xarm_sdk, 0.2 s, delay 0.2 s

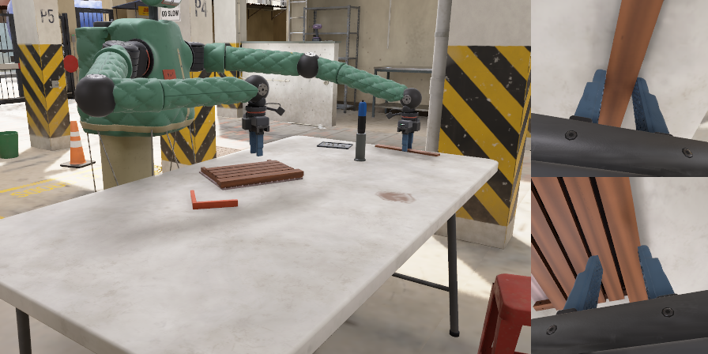R 667 -273 113, 0 0 -100, 78 -63 0, 40. L 1055 385 31, 0 0 -100, 29 96 0, 30. Base. Camera 1387 -1719 470, -41 87 -27, 90 43 0
right.set_servo_cartesian([667.1, -272.8, 112.9, 179.9, -0.2, 50.9])
right.set_gripper_position(309)
left.set_servo_cartesian([1055.1, 385.1, 30.9, -180.0, 0.0, 163.0])
left.set_gripper_position(232)
base.move(0.0, 0.0, 0.0)

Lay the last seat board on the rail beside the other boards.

right.set_servo_cartesian([666.8, -272.9, 113.0, 179.9, -0.2, 50.9])
left.set_servo_cartesian([1005.7, 383.6, 72.4, -179.8, 0.3, 166.1])
left.set_gripper_position(170)
base.move(0.0, -0.1, 0.0)
